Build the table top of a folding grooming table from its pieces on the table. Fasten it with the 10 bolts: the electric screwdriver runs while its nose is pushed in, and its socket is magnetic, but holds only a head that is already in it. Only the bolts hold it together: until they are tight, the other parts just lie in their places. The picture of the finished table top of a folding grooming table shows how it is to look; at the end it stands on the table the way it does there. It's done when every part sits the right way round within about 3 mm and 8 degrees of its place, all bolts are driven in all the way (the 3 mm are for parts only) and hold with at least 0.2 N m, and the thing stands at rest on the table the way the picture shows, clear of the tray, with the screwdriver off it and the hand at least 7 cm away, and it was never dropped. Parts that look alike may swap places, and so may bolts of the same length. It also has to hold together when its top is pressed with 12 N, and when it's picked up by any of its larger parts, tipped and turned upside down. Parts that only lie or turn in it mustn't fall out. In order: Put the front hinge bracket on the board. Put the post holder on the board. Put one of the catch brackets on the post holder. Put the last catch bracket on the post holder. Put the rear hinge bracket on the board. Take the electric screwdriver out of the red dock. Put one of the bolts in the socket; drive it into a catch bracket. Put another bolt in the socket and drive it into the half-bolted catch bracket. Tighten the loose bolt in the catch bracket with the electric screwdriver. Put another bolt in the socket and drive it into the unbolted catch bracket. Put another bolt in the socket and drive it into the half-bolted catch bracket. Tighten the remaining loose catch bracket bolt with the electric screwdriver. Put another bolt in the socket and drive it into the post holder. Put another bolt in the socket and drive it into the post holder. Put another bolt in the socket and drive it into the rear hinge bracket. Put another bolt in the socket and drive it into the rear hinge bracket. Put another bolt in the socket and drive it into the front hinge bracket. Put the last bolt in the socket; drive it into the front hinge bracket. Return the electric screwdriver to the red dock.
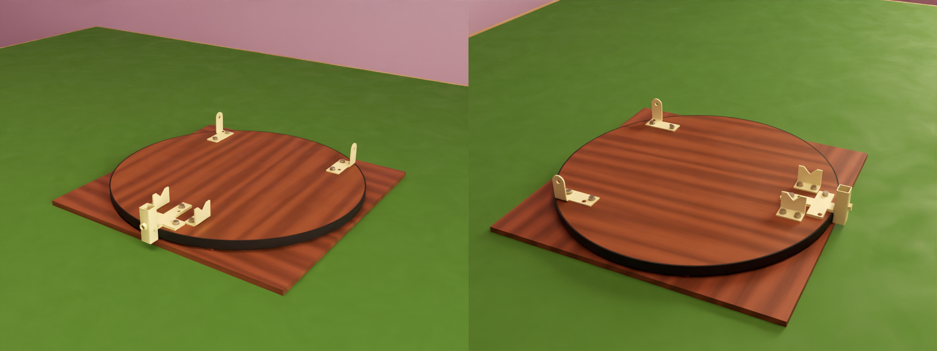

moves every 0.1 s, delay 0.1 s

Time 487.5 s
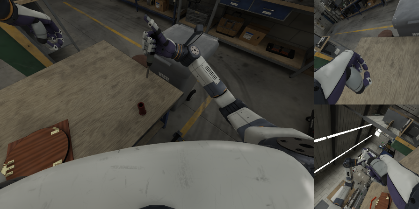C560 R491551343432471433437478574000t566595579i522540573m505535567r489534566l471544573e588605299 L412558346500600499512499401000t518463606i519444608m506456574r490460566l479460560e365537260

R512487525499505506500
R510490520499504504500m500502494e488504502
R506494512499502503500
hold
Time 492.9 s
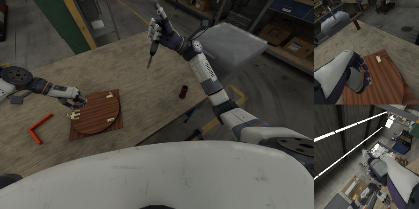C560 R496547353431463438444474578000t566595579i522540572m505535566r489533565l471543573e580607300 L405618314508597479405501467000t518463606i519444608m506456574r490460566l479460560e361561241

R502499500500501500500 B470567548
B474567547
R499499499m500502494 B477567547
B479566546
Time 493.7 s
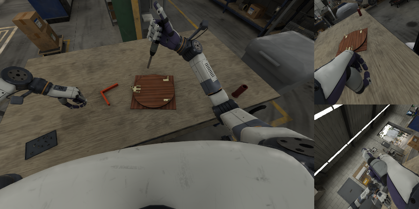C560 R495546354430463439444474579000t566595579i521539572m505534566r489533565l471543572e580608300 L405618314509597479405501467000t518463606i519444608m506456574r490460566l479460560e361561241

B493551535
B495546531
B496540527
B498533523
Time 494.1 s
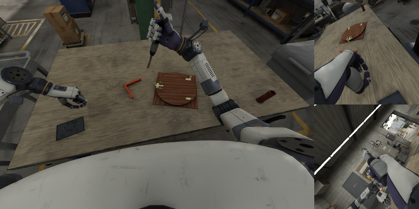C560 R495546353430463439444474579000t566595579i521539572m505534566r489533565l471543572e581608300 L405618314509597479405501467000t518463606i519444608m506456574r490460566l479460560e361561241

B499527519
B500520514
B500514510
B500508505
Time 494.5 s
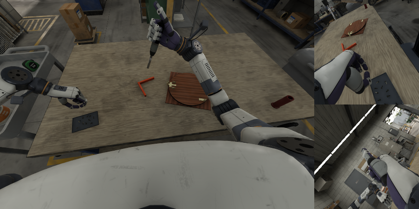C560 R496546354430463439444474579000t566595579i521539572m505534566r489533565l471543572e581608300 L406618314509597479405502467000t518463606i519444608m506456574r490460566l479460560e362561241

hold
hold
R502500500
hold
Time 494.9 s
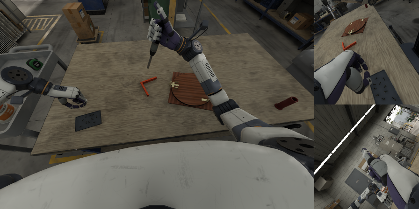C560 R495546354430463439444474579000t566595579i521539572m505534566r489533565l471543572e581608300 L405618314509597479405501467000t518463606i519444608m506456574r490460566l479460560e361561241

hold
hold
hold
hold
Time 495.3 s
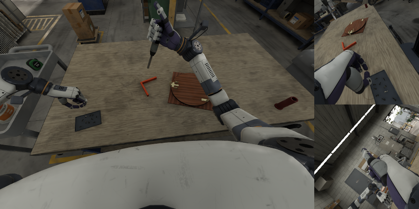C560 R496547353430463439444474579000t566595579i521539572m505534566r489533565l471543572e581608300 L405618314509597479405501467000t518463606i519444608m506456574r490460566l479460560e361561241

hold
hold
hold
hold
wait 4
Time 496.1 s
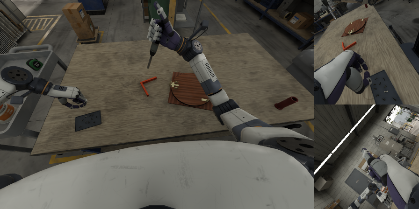C560 R495547353430463439444474579000t566595579i521539572m505534566r489533565l471543572e581608300 L405618314509597479405501467000t518463606i519444608m506456574r490460566l479460560e361561241

L501505501
L502517504
L503530507
L505540509
L505543508500501500500
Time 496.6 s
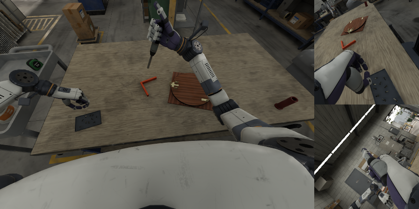C560 R495547353430463439444474579000t566595579i521539572m505534566r489533565l471543572e581608300 L406624316509597479405501467000t518463606i519444608m506456574r490460566l479460560e362564243

L504539505
L502532502
L500526499
L500518499
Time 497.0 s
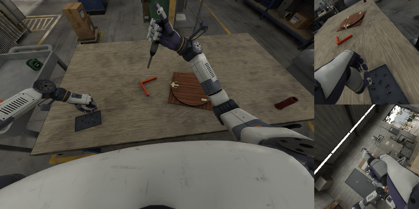C560 R495547353430463439444474579000t566595579i521539572m505534566r489533565l471543572e581608300 L408640318509597478405501468000t518463606i519444608m506456574r490460566l479460560e365572248

L500509499
L500502500
hold
hold
hold
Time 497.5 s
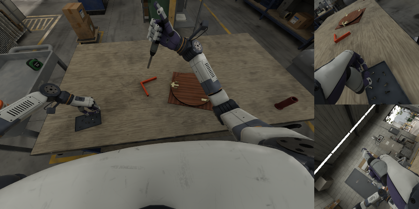C560 R495547353430463439444474579000t566595579i521539572m505534566r489533565l471543572e581608300 L408645318508597479405501468000t518463606i519444608m506456574r490460566l479460560e365574248

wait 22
L500501499500499500500
L500506496500495500500
L500511494500492500500
L500513495500494500500
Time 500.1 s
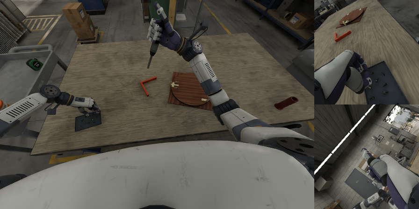C560 R495547353430463439444474579000t566595579i521539572m505534566r489533565l471543572e581608300 L408646317509597479407501464000t518463606i519444608m506456574r490460566l479460560e365573247

L501512498
hold
hold
L500500500
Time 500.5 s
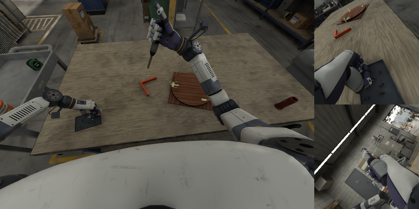C560 R495547353430463439444474579000t566595579i521539572m505534566r489533565l471543572e581608300 L408650316510597479408501461000t518463606i519444608m506456574r490460566l479460560e365574246

hold
hold
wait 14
L500501500
L500503500
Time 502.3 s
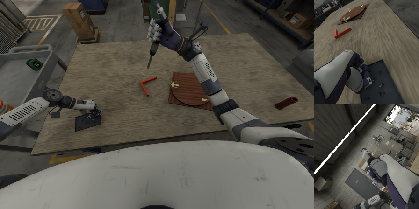C560 R495547353430463439444474579000t566595579i521539572m505534566r489533565l471543572e581608300 L408650316510597479408501461000t518463606i519444608m506456574r490460566l479460560e365574246

L500505501
L500506501
L500505500
L500505500
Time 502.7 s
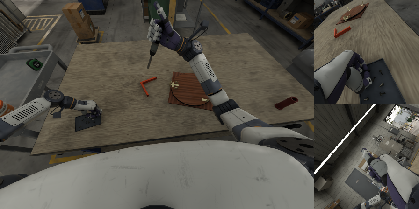C560 R495547353430463439444474579000t566595579i521539572m505534566r489533565l471543572e581608300 L408652316510597479408501461000t518463606i519444608m506456574r490460566l479460560e366575246

L500504500
L500499499
L499499499i499499501
hold
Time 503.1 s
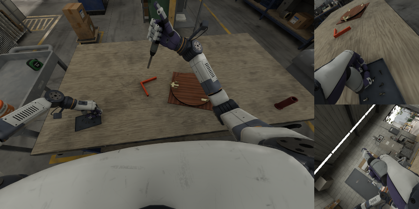C560 R495547353430463439444474579000t566595579i521539572m505534566r489533565l471543572e581608300 L408652316510597479408501461000t518463606i519444607m506456574r490460566l479460560e366576247

hold
L500500500
hold
hold
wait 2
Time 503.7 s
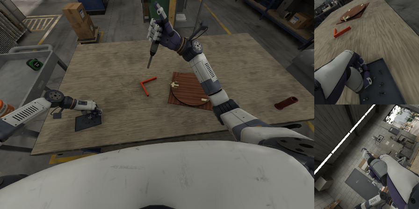C560 R495547353430463439444474579000t566595579i521539572m505534566r489533565l471543572e581608300 L408652316510597479408501461000t518463606i519443608m506456574r490460566l479460560e366576246

L500501500
Lt500495500i501505500
hold
Li501505500
Lt500499499i500502499
Lt500497498i500504498m500500497r500499498l500500498
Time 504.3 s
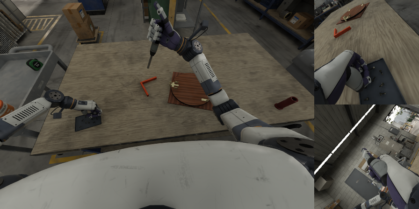C560 R495547353430463439444474579000t566595579i521539572m505534566r489533565l471543572e581608300 L408652317510597479408501461000t518459607i519447608m506456574r490460566l479460560e366576247

Lr500500497
Lm500500497r500500497l501500497
Lm500500497r500500497
Lm500500497r500500497l501500498
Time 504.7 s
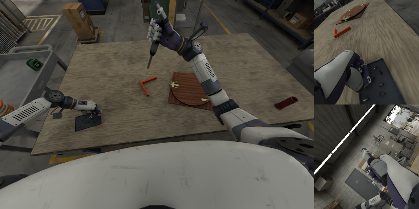C560 R495547353430463439444474579000t566595579i521539572m505534566r489533565l471543572e581608300 L408652317510597479408501461000t517459606i519448608m506456571r490460563l479460557e366576247

L500499499m500500497r500500497l500500498
L500496499m500500497r500499498l500500498
L500492500r500499498l500499498
L500491500
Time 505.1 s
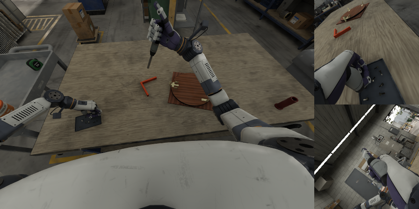C560 R495547353430463439444474579000t566595579i521539572m505534566r489533565l471543572e581608300 L408651316510597479408501461000t517459606i519448608m506456567r490459560l479460554e366575246

L500494500r500499499
hold
hold
hold
hold
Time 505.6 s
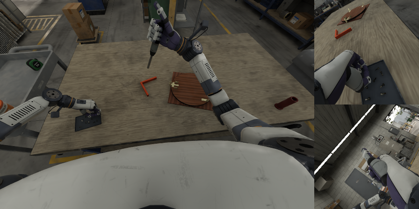C560 R495547353430463439444474579000t566595579i521539572m505534566r489533565l471543572e581608300 L408649316510597479408501461000t517459606i519448608m506456566r490458559l479459553e365574246

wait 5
Li501503498
Lt500500499i500500499m500500502r500500502l500500502
Lt500504500i499496500r500500504l500501504
Lt500505500i499495500m500500507r500501503l500501503
Lr500500502
Lm500500505r500500502l500500502
L500497500
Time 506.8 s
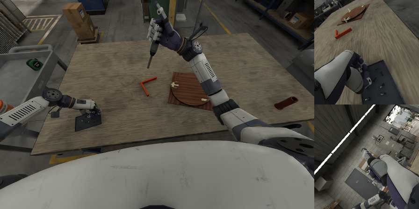C560 R495547353430463439444474579000t566595579i521539572m505534566r489533565l471543572e581608300 L408649316510597479408501461000t517463606i518443608m506457573r490459562l479460557e365574246

L500492500r500500502
L499488502t500498500i500502499r500501502l500501501
L497489505t501496498i501504498m500500498r500501500l501500500
L497492506t501493497i501506497m500500497r500500497l501500497
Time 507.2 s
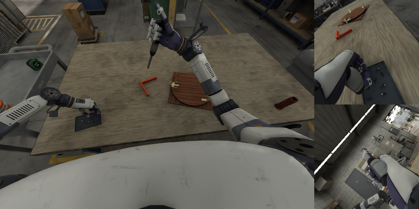C560 R495547353430463439444474579000t566595579i521539572m505534566r489533565l471543572e581608300 L408647317510597479408501461000t517463606i518443608m506457574r490459565l478461559e365573246

Lt500500501i500499501m500500501r500500501l500500501
Lm500500502
Ll500500502
hold
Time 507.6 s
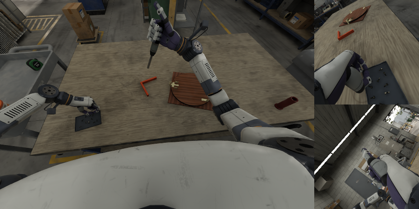C560 R495547353430463439444474579000t566595579i521539572m505534566r489533565l471543572e581608300 L407645318510597479408501461000t518461606i519444608m507457574r490460565l479461559e365573246

Lt500501500
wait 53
L499494500
L499482499
L492475500
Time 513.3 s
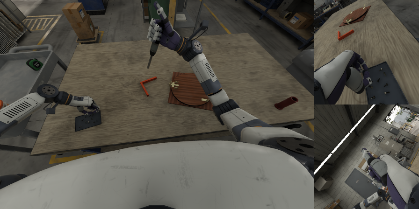C560 R496547353430463439444474579000t566595579i521539572m505534566r489533565l471543572e581608300 L407643318510597479408501461000t518462606i519443608m507457574r490460566l479461559e365573246

L480474501500502500500
L469483502500504500500
L462494503500506500500
L467507503500505500500
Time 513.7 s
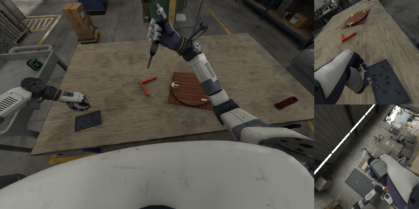C560 R495547354430463439444474579000t566595579i521539572m505534566r489533565l471543572e581608300 L398635319509597479407501464000t518462606i519443608m507457574r490460566l479461559e363569245

L480519502500503500500
L492524500
L498522500
L500515500
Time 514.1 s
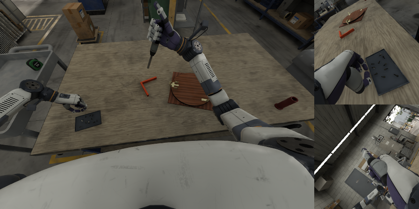C560 R495547353430463439444474579000t566595579i521539572m505534566r489533565l471543572e581608300 L390641320509597479405502468000t518462606i519443608m507457574r490460566l479461559e365573248

L500508500
hold
hold
hold
hold
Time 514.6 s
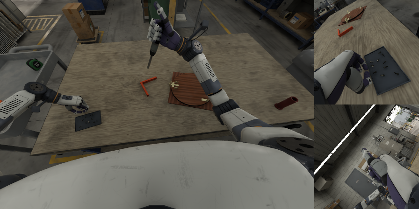C560 R495547353430463439444474579000t566595579i521539572m505534566r489533565l471543572e581608300 L390645320509597479405501468000t518462606i519443608m507457574r490460566l479461559e366574249

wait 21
L501503496500501500500
L503508491500502500500
L503512490e499499497
L502514493
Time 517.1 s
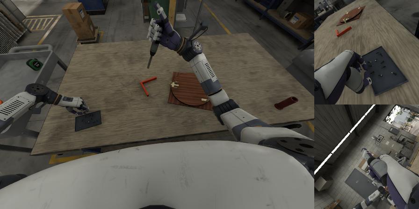C560 R495547353430463439444474579000t566595579i521539572m505534566r489533565l471543572e581608300 L391647318508597479405501469000t518462606i519443608m507457574r490460566l479461559e366575248

L500511497
L500507499
hold
hold
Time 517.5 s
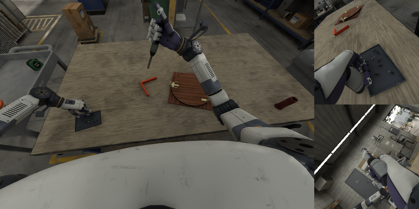C560 R496547353430463439444474579000t566595579i521539572m505534566r489533565l471543572e581608300 L391651316508597479405501469000t518462606i519443608m507457574r490460566l479461559e366575248

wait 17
L500501500
L501503500
L501505500
L500506500
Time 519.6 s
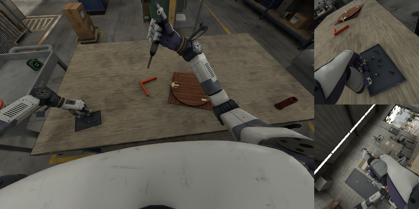C560 R495547353430463439444474579000t566595579i521539572m505534566r489533565l471543572e581608300 L391651317508597479405501470000t518462606i519443608m507457574r490460566l479461559e366576248

L500505500
L500504500
L500500500
hold
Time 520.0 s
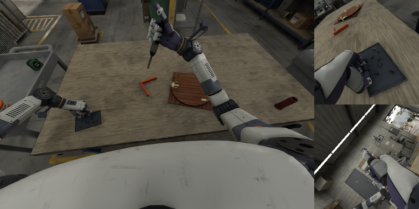C560 R495547354430463439444474579000t566595579i521539572m505534566r489533565l471543572e581608300 L391653317508597479405502469000t518462606i519443608m507457574r490460566l479461559e366577249

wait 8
Lt500501501
Lt499501501
L500500499
L499500499
L498501499
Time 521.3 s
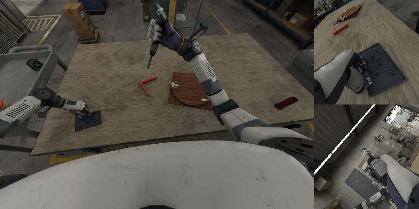C560 R495547353430463439444474579000t566595579i521539572m505534566r489533565l471543572e581608300 L391653317508597479405501470000t517462606i519443608m507457574r490460566l479461559e366576248

L497501499
L496501498
L496501498t500501501
L496501499
